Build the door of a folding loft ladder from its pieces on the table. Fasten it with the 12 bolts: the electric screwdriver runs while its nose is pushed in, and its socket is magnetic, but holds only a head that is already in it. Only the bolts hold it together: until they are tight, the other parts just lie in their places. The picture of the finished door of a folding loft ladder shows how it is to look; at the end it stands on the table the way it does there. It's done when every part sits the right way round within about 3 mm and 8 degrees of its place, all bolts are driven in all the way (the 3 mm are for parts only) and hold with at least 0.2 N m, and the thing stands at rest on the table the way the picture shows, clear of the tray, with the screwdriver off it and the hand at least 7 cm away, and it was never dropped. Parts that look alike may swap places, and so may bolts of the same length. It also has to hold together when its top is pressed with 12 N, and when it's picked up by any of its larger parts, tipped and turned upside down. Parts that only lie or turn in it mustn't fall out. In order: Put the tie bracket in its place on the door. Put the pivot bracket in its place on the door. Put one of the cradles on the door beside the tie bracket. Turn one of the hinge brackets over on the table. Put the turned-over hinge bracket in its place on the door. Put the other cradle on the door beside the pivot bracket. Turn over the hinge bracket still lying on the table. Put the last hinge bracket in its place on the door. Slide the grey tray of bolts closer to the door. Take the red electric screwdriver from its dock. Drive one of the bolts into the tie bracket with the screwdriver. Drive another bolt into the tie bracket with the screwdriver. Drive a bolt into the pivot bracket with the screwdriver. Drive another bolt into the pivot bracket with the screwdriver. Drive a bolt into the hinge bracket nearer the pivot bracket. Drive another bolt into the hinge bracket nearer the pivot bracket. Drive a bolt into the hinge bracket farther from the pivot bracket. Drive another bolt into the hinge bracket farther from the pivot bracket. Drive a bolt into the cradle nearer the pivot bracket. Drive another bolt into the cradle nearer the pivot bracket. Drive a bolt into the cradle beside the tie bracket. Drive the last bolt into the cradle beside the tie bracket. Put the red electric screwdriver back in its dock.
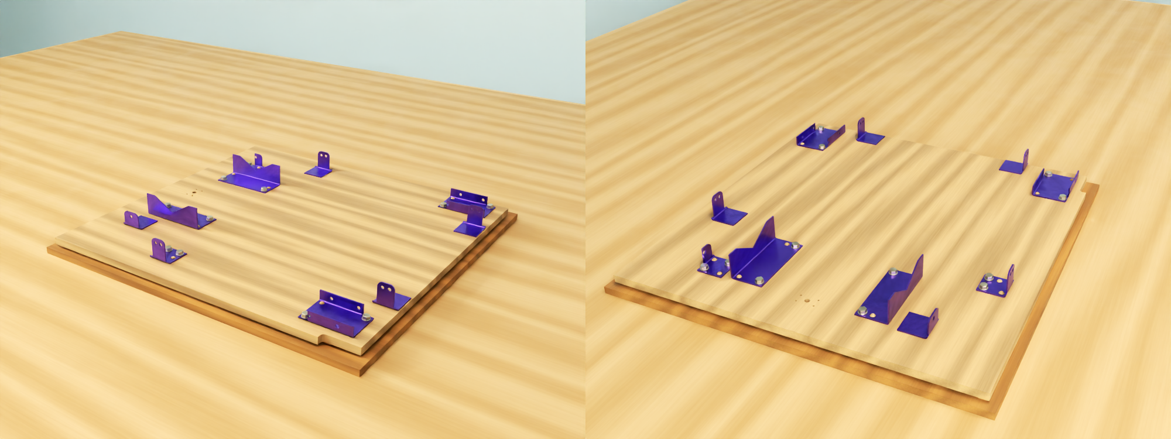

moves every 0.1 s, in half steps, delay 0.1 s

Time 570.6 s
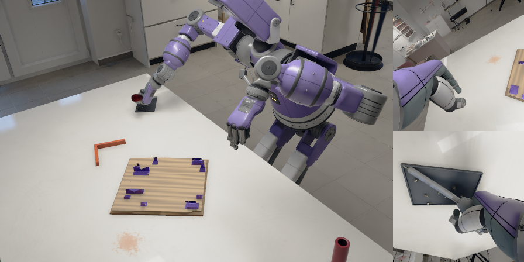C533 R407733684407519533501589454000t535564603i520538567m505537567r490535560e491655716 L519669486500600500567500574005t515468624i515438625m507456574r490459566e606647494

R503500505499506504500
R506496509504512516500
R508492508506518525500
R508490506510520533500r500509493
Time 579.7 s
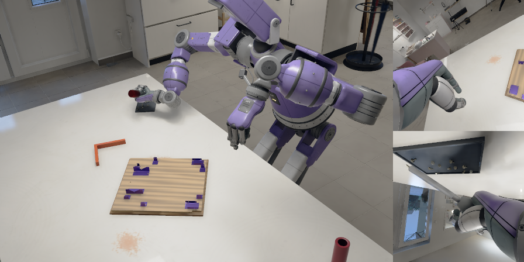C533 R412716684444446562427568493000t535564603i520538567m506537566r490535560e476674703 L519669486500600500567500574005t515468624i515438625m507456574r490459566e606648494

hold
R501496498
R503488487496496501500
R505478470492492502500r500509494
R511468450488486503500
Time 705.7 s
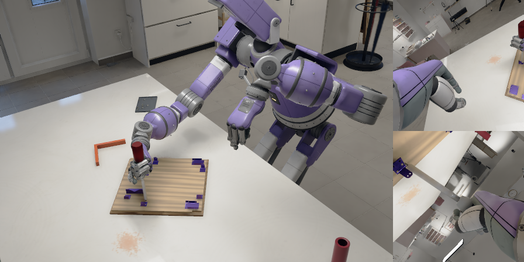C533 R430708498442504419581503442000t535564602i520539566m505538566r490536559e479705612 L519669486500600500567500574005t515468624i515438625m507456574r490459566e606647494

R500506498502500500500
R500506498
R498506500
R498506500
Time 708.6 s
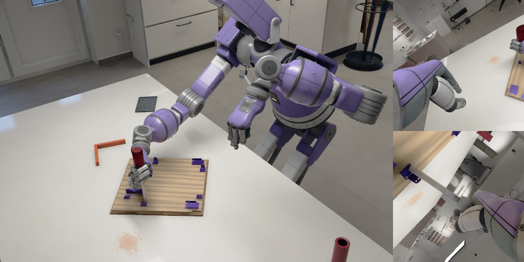C533 R430712497442506419581503442000t535564602i520538566m505538566r490536560e480704610 L519669486500600500567500574005t515468624i515438625m507456574r490459566e606647494

R501514504
hold
Rr500508494
hold
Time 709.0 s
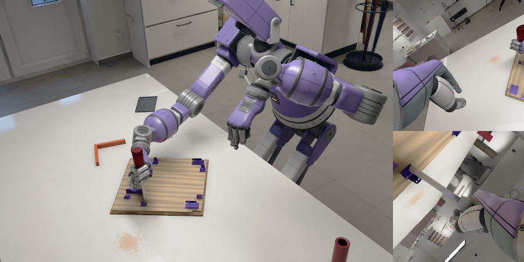C533 R430712497442506419581503442000t535564602i520538566m505538566r490536560e480705610 L519669486500600500567500574005t515468624i515438625m507456574r490459566e606647494

hold
Ri501507492
R500514502
hold
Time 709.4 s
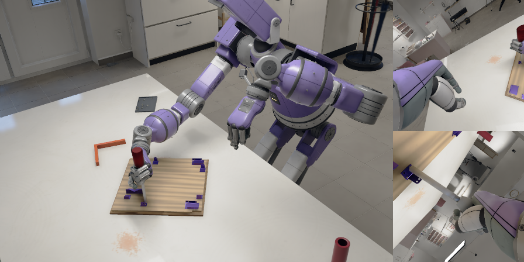C533 R430712497442506419581503442000t535564602i520538566m505538566r490536560e480705610 L519669486500600500567500574005t515468624i515438625m507456574r490459566e606647494

hold
hold
R500514502
hold
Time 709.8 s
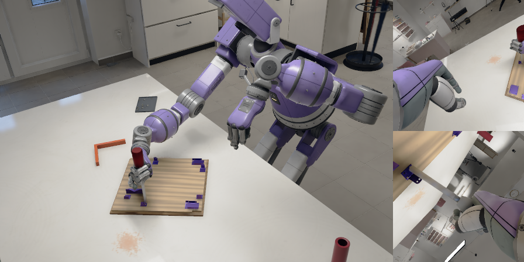C533 R430713497442506419581503442000t535564602i520538566m505538566r490536560e480705610 L519669486500600500567500574005t515468624i515438625m507456574r490459566e606647494

hold
R503514503
hold
R500514502i502507492
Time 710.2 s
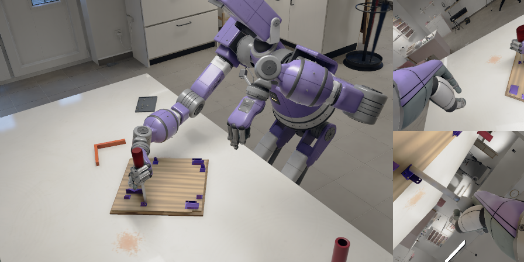C533 R430713497442506419581503442000t535564602i520538566m505538566r490536560e480705610 L519669486500600500567500574005t515468624i515438625m507456574r490459566e606647494

R500514502m500508495
hold
hold
hold
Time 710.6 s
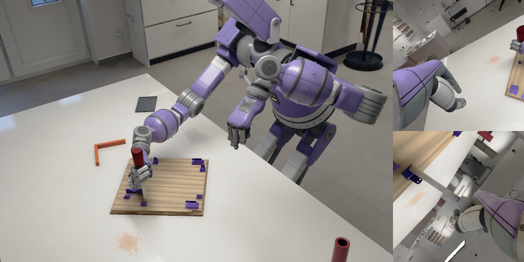C533 R430713497442506419581503442000t535564602i521538566m505538566r490536560e480705610 L519669486500600500567500574005t515468624i515438625m507456574r490459566e606647494

R500516502
Ri500507492
hold
hold
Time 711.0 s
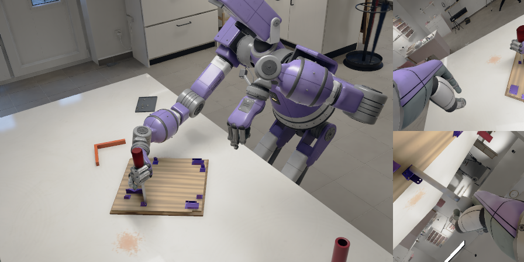C533 R430713497442506419582503442000t535564602i520539567m505538566r490536560e480704610 L519669486499600500567500574005t515468624i515438625m507456574r490459566e606647494

Rm500508494
hold
hold
hold
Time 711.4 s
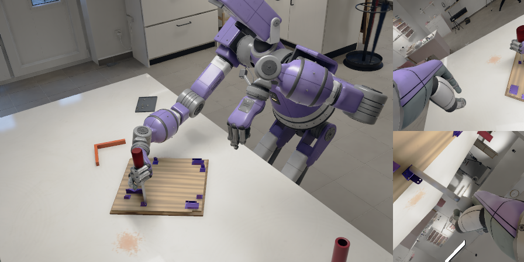C533 R430713497442506419581503442000t535564602i520539567m505538566r490536560e480704610 L519669486500600500567500574005t515468624i515438625m507456574r490459566e606647494

hold
hold
hold
hold
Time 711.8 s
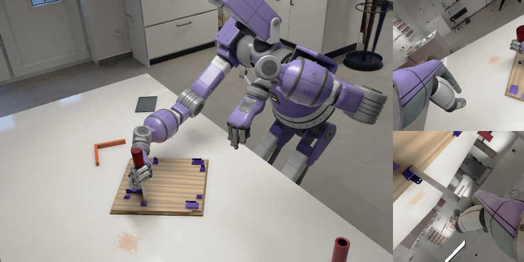C533 R430713497442506419581503442000t535564602i520539567m505538566r490536560e480704610 L519669486500600500567500574005t515468624i515438625m507456574r490459566e606647494

Rr500507493
hold
hold
hold
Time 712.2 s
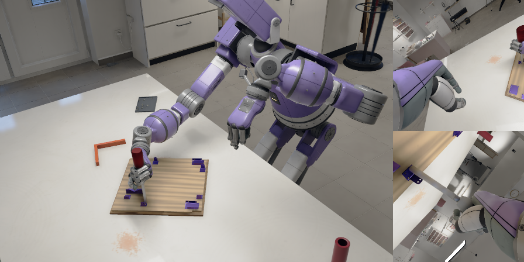C533 R430713497442506419581503442000t535564602i520539566m505538566r490536559e480704610 L519669486500600500567500574005t515468624i515438625m507456574r490459566e606647494

hold
hold
hold
Ri501506492
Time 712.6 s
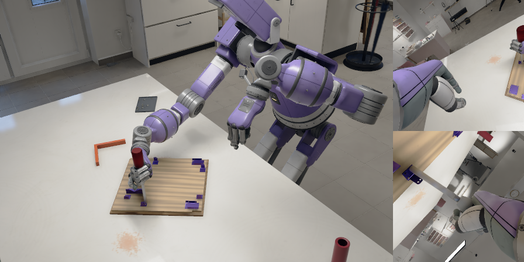C533 R430713497442506419582503442000t535564602i520539566m505538566r491535559e480704610 L519669486500600500567500574005t515468624i515438625m507456574r490459566e606647494

Rr499508494
hold
hold
hold
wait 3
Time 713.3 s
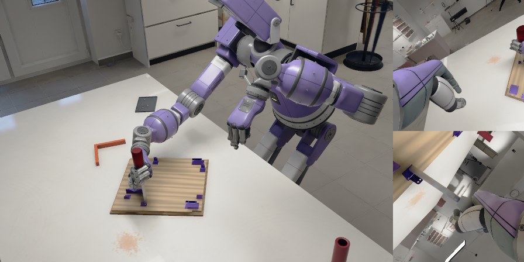C533 R430713497442506419581503442000t535564602i520538566m505538566r490536559e480704610 L519669486500600500567500574005t515468624i515438625m507456574r490459566e606647494

hold
hold
hold
Ri501507493
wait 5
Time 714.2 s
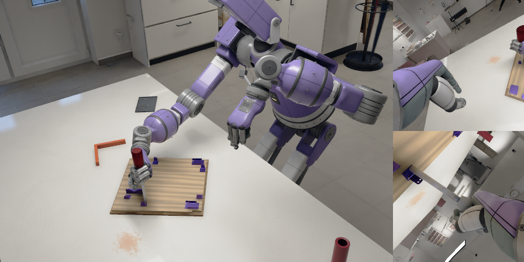C533 R430713497442506419581503442000t535564602i520539566m505538566r490536559e480704610 L519669486500600500567500574005t515468624i515438625m507456574r490459566e606647494

Rr500508495
hold
hold
Rr500509494
